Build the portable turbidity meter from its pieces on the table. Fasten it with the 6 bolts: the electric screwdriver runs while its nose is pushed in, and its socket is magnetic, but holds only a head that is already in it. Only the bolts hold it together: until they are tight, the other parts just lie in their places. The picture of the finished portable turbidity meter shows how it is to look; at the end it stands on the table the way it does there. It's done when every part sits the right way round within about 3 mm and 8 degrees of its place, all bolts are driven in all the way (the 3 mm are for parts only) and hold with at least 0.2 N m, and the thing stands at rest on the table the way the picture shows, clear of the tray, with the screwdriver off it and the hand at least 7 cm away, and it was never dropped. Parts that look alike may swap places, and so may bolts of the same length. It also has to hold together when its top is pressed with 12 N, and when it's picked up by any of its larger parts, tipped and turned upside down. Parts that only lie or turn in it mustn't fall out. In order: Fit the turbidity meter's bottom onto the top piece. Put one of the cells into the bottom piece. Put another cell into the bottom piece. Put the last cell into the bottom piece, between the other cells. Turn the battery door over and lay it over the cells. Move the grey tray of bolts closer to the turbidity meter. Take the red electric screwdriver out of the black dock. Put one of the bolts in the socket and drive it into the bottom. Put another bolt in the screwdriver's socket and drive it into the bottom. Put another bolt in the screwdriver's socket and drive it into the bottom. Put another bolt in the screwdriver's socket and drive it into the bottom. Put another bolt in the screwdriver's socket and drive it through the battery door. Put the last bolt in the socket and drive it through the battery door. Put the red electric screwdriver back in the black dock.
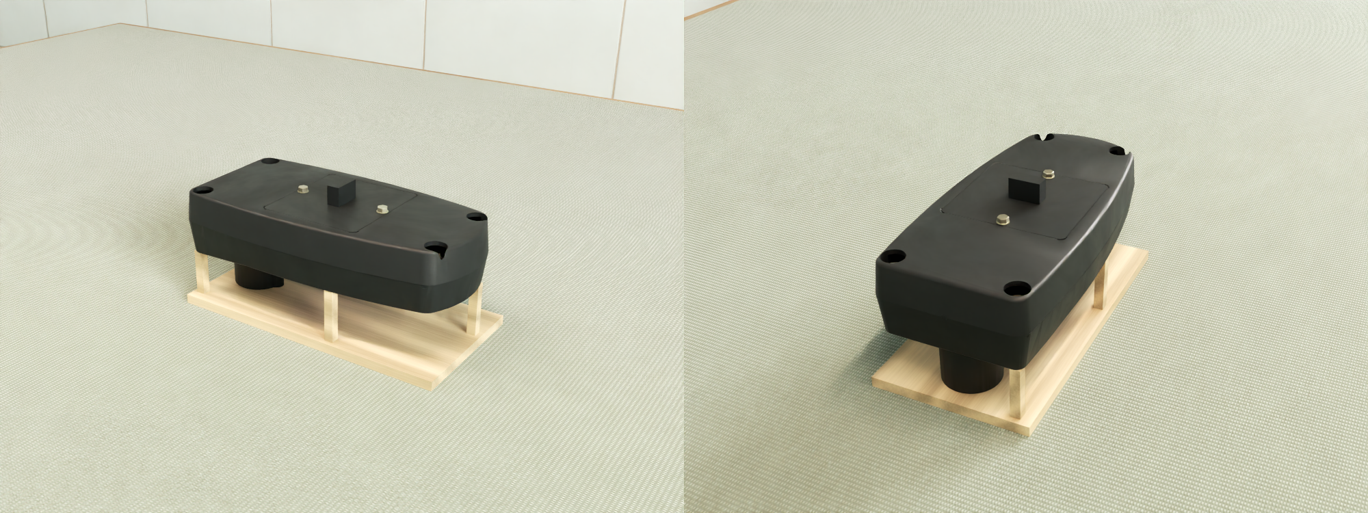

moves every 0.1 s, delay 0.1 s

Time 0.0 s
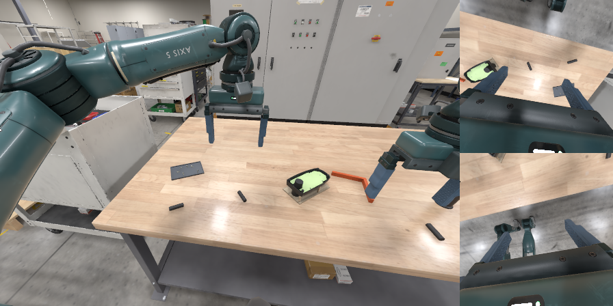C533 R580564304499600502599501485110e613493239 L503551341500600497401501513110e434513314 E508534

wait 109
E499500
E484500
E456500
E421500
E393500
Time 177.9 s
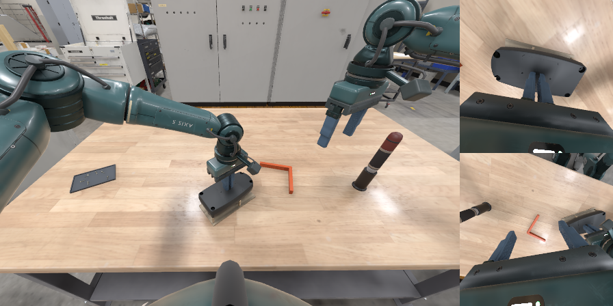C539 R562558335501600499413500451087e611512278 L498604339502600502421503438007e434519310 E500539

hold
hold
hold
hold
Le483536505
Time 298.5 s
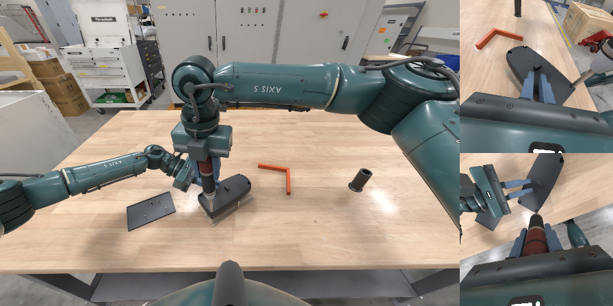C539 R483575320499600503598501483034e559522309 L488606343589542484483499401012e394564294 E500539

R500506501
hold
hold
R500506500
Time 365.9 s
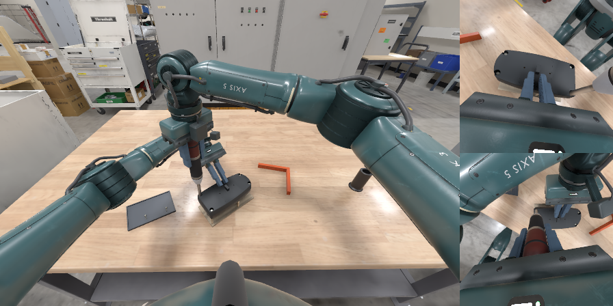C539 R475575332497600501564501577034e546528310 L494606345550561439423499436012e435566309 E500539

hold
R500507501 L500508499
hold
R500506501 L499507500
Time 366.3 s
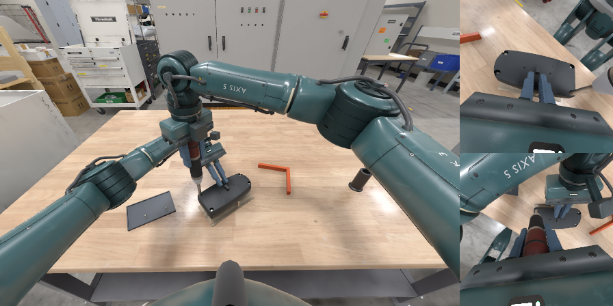C539 R475575332497600501564501576034e546529311 L494606345550561439423499436012e435566309 E500539

hold
hold
R500506501
hold
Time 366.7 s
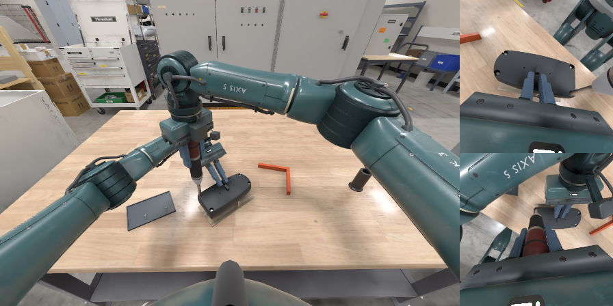C539 R475575332497600501564501577034e546529310 L494606345550561439423499436012e435566309 E500539

R500506501
R500507501
hold
L499508500
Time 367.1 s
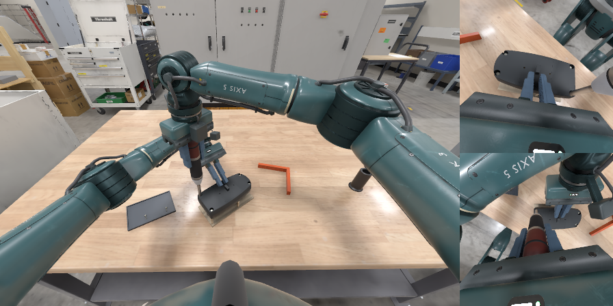C539 R475575332497600501564501577034e546529311 L494606345550561439423499436012e435566309 E500539

hold
hold
hold
hold
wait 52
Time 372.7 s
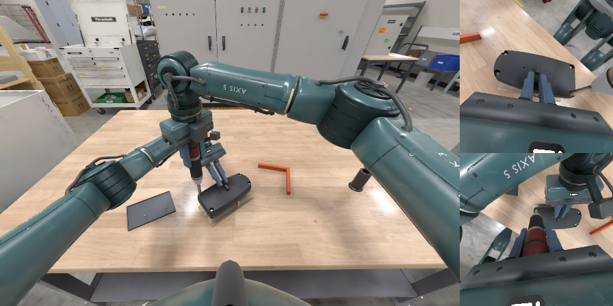C539 R475575332497600501564501576034e546529311 L494606345550561439423499436012e435566309 E500539

hold
hold
hold
hold
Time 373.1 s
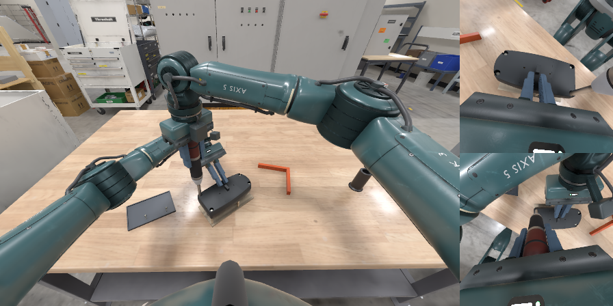C539 R475575332497600501564501576034e546529311 L494606345550561439423499436012e435566309 E500539

hold
R500504501
R500499501
R501491501
R501482501
R501472497500506500500 L500504499
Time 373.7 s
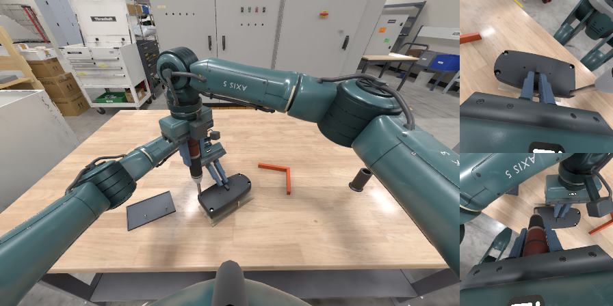C539 R475572332497600501564501577034e546528310 L494606345550561439423499436012e435566308 E500539

R501470489500516500500 L500498499
R503471479500525500500 L493491501501494502503e477498498
R505474469500532500500e511475494 L482483504504484504503
R505478462500535500500 L470483504506474506497
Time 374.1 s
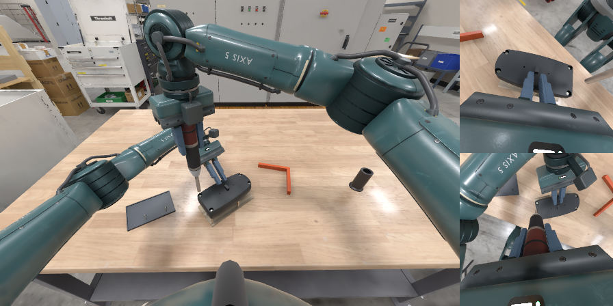C539 R476560325498600502583501556034e546521308 L492603345553563443428498431015e431565308 E500539

R504483458500536500500e511477494 L464488503506466508500
R504488460500535500500 L463495502505463510500
R504493465499533500500 L465498500503463511500
R504498475499527500500 L466501498502463511500
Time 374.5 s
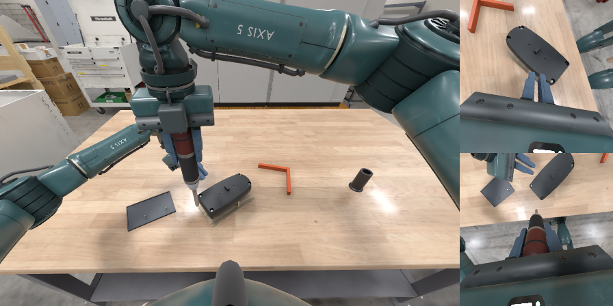C539 R476554309499600503600501506034e551511306 L476599347563575479471498404008e402566298 E500539

R502502486499518500500 L466503496501463511500
R500503494500510500500 L467505495499463511500
L469506494497462511500
L472507492495462511500
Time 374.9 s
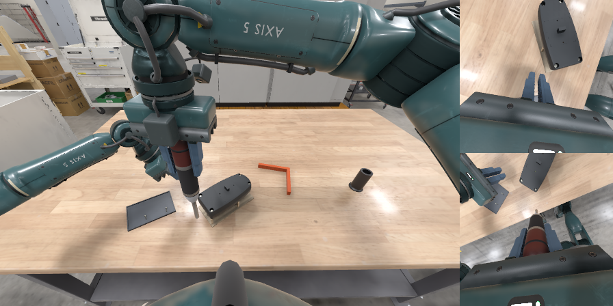C539 R477555304500600503598501482034e553509305 L461600345551585513527499404008e384562284 E500539

L473509491494462510500
L474511491492463509500
L475513490491463509500
L478513489490462508500
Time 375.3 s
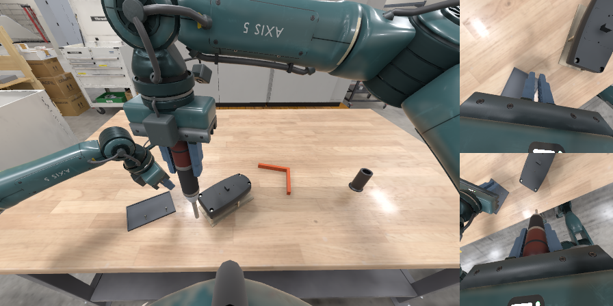C539 R477555304500600503598501482034e553509305 L449605341526593526574498433008e379559279 E500539

L482515487489462506500
L486517486489463504500
L490518487489463503500
L496520489488463501500
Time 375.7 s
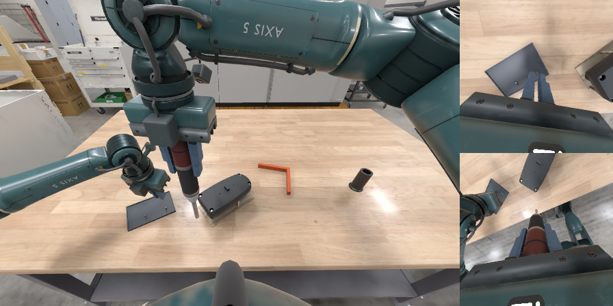C539 R477555304500600503598501482034e553509305 L441611335504598519599499484008e380561280 E500539

L504524491489465500500
L508522493491472499500
L508516495494481499500
L506509498497489499500
